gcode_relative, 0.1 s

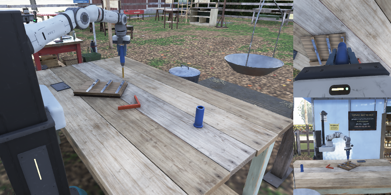R 407 -681 237, 2 -1 -100, -69 -73 0, 32. Base. Camera -817 8 578, 73 -53 -44, -59 -81 0

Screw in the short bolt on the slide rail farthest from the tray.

G91 G1 X-1.5 Y1.0 Z-4.5 A0.0 B0.0 C0.0 S0.0
